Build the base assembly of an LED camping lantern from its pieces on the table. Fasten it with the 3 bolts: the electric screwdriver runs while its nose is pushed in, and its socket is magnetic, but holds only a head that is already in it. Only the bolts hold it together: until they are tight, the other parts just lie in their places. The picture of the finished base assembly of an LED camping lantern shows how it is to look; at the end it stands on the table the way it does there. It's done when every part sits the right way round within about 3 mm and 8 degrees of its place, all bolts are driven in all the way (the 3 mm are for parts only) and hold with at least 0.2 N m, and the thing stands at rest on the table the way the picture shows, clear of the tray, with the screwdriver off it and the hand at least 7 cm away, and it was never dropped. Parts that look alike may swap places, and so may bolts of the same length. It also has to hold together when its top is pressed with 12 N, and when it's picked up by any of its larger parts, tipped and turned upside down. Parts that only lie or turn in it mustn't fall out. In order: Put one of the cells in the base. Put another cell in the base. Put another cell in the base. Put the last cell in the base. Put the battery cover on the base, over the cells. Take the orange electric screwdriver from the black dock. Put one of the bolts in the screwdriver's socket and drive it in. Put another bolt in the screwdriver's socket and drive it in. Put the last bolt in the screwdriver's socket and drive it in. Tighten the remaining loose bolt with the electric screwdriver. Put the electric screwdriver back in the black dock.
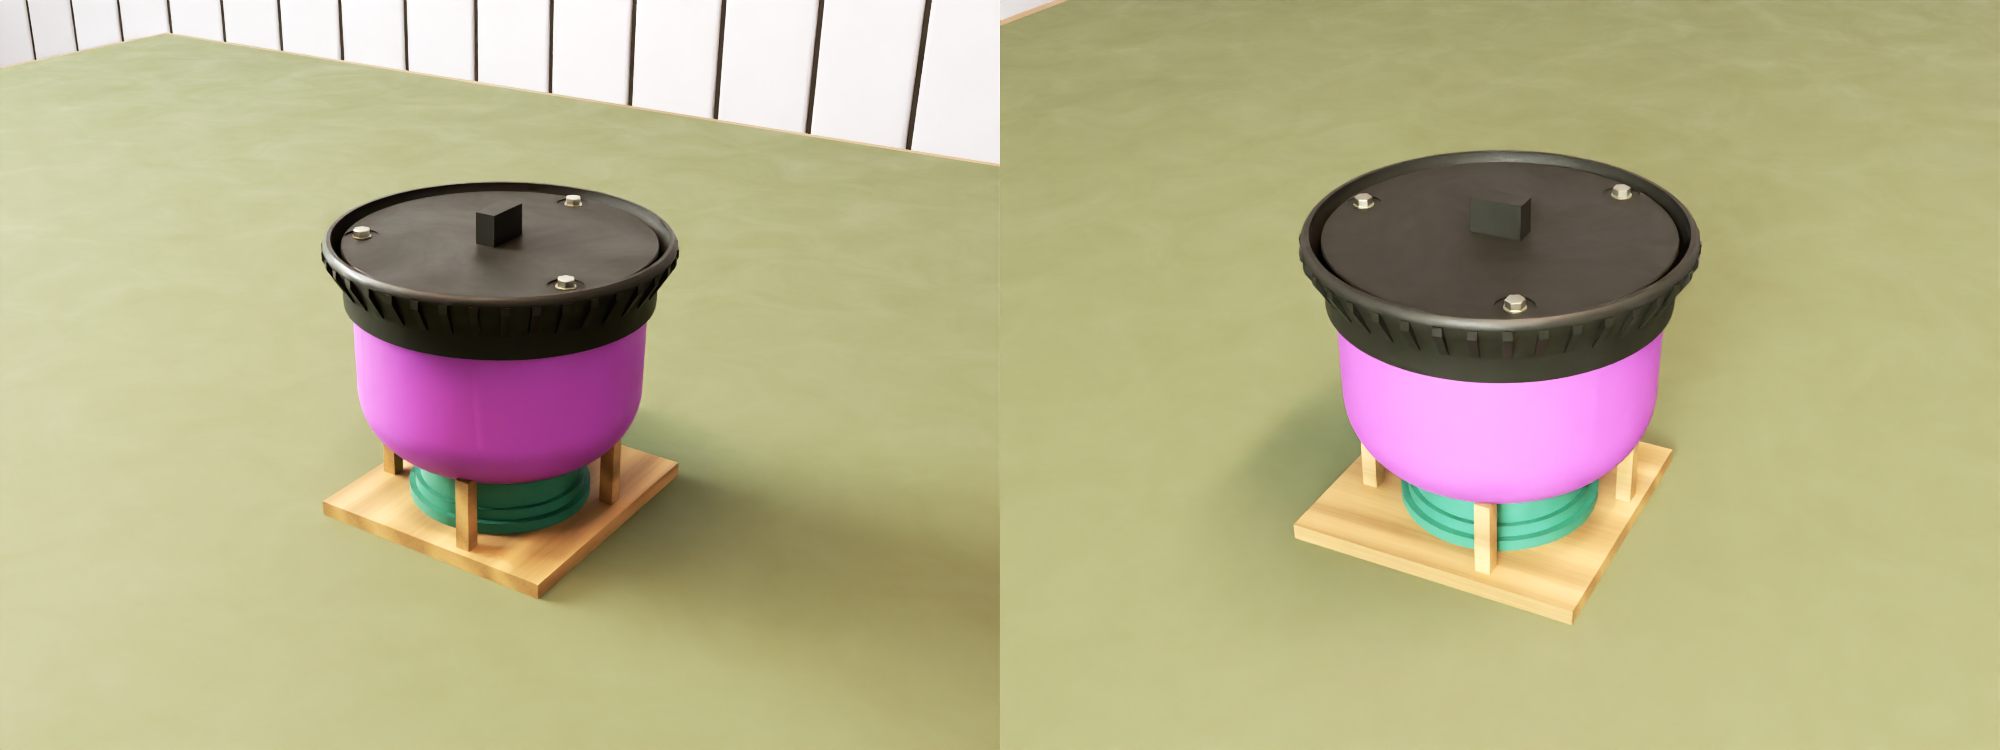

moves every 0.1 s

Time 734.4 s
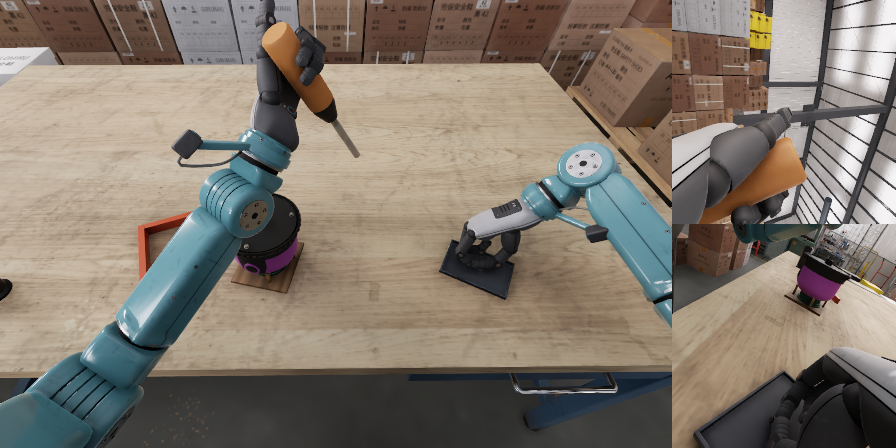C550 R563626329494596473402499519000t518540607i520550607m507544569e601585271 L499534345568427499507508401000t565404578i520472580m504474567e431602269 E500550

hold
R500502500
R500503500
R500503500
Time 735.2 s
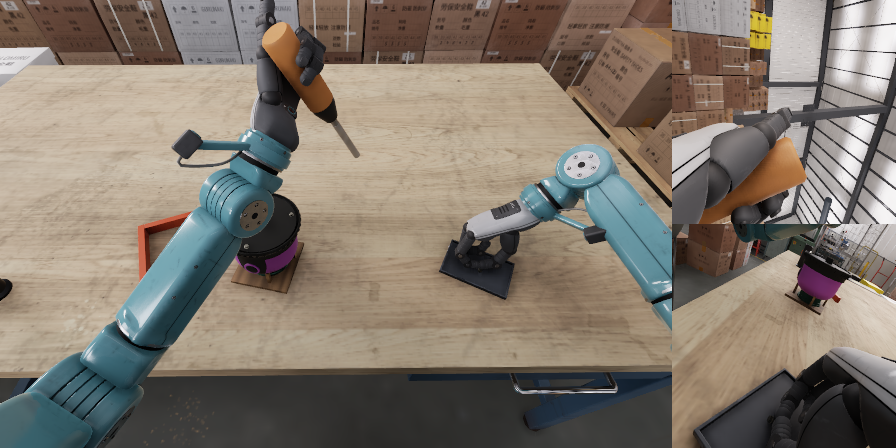C550 R563627330494596473402499519000t518540606i520550607m507544569e601585272 L499534345568427499507508401000t565404578i520472580m504474567e431602269 E500550

Rt500505498i500496498
Rt500505497m500500499
Rt501506497i501495497
Rm500500498
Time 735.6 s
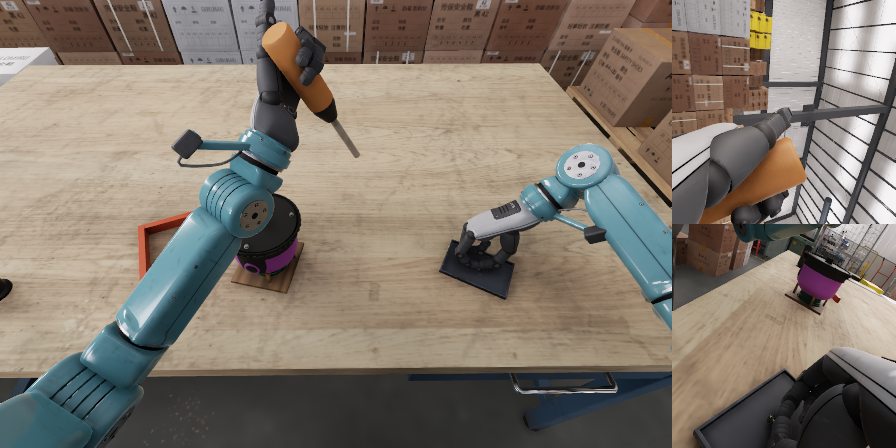C550 R563627330494596473402499519000t518541606i521550607m507544568e601585272 L499534345568427499507508401000t565404578i520472580m504474567e431602269 E500550

Rt501507496i501494496
R500500499
Rt500503498i499498498m500500502
Rt500499500i498504500m500500505
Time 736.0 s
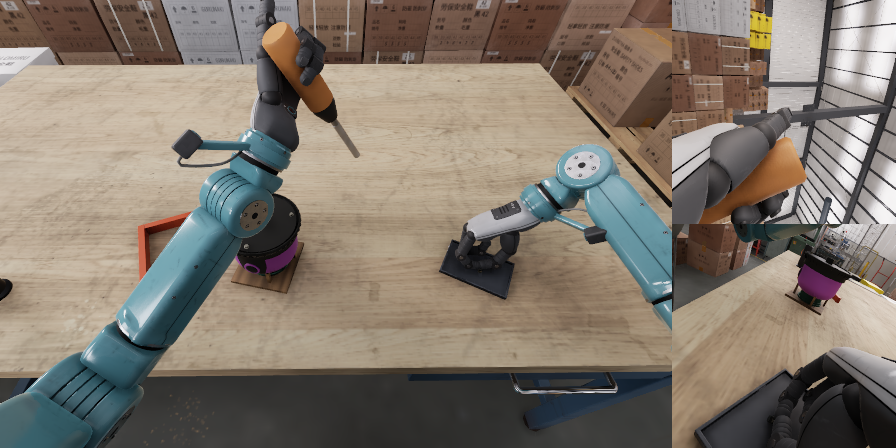C550 R563626329494596473402499519000t518541606i521550607m507544569e601585271 L499534345568427499507508401000t565404578i520472580m504474567e431602269 E500550

Rt500496501i498507501m500500506
Rt500496501i498507501m500500505
Rt500496501
hold
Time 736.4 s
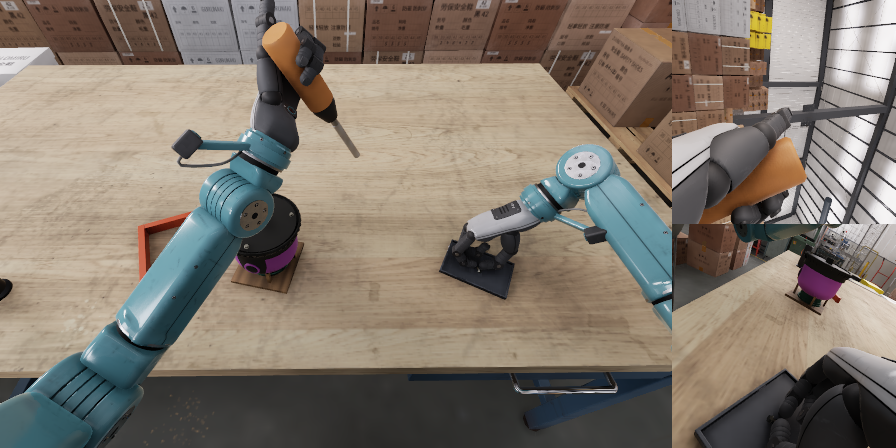C550 R563627329494596473402499519000t518537607i519557608m507544574e601585271 L499534345568427499507508401000t565404578i520472580m504474567e431602269 E500550

Rt500499500
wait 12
Rt500499500i500501500
Rt500498500i500502500
hold
Rt500499500
hold
hold
hold
hold
hold
hold
hold
hold
R500498500
R500494500
